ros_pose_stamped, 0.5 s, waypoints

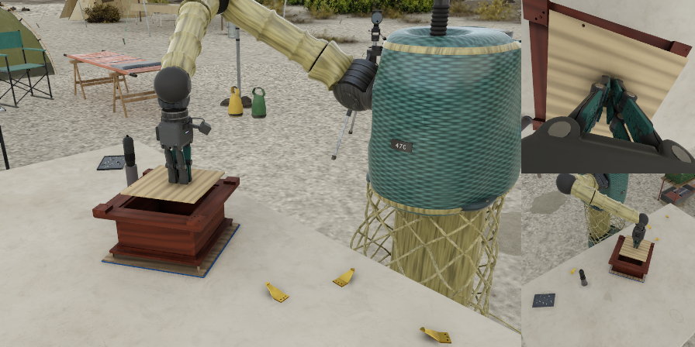R 669 -363 205, 0 1 -100, 91 42 1, 7. Base. Camera 1361 551 661, -68 -63 -37, -67 74 -1
pose: {position: {x: 0.6689, y: -0.3634, z: 0.2052}, orientation: {x: -0.538, y: -0.843, z: -0.004, w: 0.001}}
gripper: {position: 0.0071}
base: {forward: 0.0000, left: 0.0000, turn_left: 0.000}

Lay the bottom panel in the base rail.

pose: {position: {x: 0.6634, y: -0.3939, z: 0.1814}, orientation: {x: -0.528, y: -0.849, z: 0.001, w: 0.000}}
gripper: {position: 0.0001}
base: {forward: 0.0000, left: 0.0000, turn_left: 0.001}
